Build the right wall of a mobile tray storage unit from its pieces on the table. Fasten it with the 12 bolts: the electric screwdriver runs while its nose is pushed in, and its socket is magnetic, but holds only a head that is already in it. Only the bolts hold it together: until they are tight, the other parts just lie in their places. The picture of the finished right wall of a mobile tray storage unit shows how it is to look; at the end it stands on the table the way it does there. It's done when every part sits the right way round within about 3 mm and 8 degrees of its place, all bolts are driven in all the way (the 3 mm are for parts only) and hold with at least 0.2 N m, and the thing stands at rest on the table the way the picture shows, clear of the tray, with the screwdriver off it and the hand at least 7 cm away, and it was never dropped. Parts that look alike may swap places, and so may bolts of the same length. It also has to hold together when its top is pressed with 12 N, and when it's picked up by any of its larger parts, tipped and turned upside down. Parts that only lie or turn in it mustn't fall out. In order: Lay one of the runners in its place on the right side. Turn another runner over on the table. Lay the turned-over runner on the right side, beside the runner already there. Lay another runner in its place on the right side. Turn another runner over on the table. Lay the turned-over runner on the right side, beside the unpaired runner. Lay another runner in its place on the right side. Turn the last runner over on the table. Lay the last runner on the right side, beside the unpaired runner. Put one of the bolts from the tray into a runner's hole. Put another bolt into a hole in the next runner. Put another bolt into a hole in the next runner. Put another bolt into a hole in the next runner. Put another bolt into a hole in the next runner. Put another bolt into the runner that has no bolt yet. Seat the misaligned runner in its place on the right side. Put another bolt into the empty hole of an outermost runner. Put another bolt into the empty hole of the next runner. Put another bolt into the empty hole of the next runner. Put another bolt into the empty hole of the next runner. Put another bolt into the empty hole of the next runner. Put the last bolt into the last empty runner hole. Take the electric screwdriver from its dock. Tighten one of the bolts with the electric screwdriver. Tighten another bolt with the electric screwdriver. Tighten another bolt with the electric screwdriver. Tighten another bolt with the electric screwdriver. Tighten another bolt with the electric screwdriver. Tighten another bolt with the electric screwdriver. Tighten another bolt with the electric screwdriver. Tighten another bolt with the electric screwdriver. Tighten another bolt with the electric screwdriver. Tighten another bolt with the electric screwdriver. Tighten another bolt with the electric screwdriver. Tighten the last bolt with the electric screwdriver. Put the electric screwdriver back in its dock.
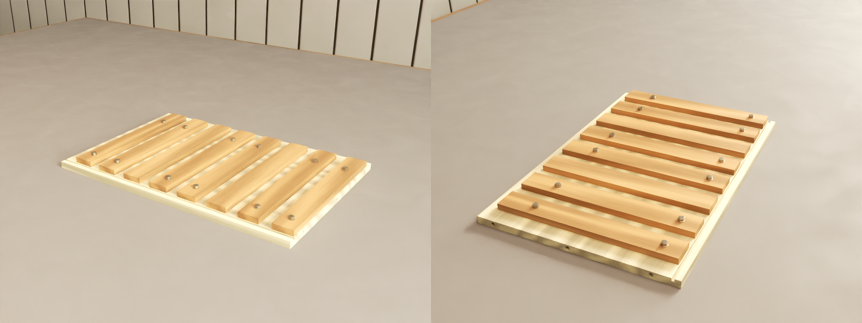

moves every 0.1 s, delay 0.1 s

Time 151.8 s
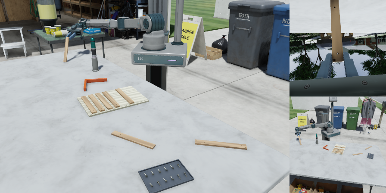C527 R358603694468532411594500466023e460579717

R514523533521500492500
R513523531526499490500
R511522528527499490500
R509520525527500490500
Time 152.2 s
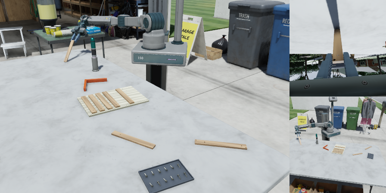C527 R363612707474563426594499467023e461572718

R508520524527500490500
R506521521527500491500
R506523518527500490500
R506523516527500490500
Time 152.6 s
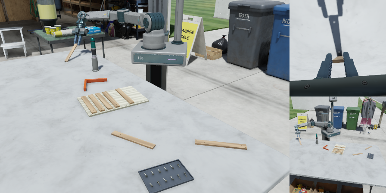C527 R366621716485588456594499466023e460562718

R505523515527500490500
R504523512524500492500
R504521508519499494500
R503518505514500495500
